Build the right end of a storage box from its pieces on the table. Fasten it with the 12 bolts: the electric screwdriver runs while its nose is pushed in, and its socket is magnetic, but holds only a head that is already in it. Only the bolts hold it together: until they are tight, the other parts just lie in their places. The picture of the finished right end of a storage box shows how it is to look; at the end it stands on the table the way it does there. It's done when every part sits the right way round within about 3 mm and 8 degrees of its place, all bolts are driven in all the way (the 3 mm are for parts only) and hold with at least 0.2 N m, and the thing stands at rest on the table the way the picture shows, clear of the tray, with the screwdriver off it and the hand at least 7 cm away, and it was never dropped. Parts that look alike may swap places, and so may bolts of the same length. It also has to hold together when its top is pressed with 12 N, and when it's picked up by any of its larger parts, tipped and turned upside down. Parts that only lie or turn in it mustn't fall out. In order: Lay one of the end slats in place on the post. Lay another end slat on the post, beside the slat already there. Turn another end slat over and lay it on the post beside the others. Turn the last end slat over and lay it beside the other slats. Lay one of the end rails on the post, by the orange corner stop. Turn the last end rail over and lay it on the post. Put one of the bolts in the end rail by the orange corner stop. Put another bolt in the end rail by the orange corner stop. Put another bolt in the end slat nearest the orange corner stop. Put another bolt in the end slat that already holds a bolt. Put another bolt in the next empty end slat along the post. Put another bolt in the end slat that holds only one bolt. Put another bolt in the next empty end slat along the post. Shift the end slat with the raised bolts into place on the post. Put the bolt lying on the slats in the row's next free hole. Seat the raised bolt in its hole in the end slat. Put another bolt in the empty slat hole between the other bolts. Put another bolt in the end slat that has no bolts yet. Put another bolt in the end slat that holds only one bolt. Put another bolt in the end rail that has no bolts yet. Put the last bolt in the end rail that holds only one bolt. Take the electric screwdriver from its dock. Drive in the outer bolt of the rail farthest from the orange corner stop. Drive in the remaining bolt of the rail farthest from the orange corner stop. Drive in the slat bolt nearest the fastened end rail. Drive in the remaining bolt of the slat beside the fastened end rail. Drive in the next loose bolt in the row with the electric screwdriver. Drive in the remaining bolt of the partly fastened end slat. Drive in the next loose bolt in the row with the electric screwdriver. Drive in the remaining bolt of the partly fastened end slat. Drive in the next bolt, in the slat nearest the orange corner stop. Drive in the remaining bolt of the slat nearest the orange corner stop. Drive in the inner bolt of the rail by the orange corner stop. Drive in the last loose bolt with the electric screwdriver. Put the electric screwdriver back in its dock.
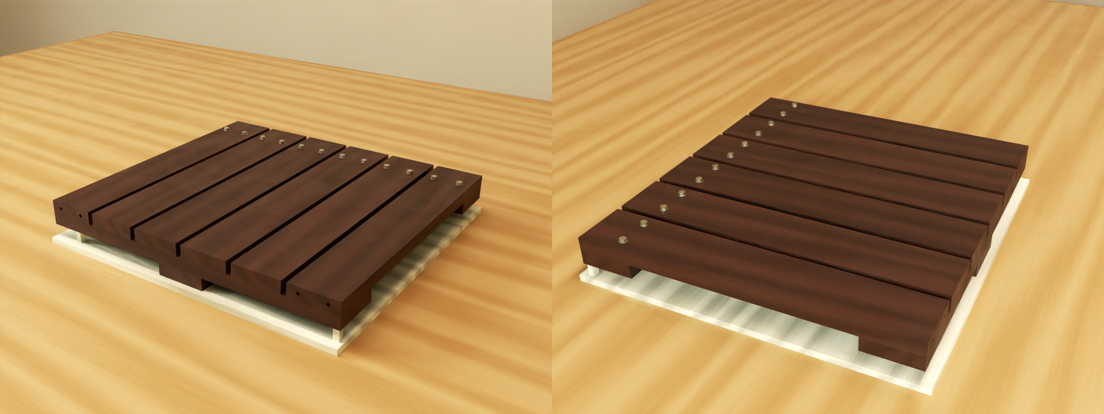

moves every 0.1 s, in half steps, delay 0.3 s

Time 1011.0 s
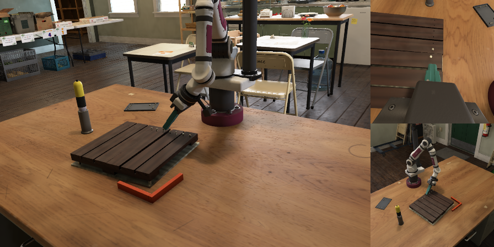C523 R476612515446578531549500587000

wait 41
R499496502
R502488505
R499484513
R493490528
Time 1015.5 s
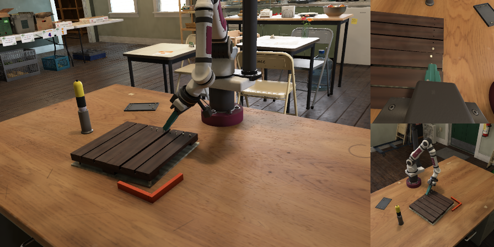C523 R476613515446578531549500587000

R480500535
R468504533
R466508524
R473512515
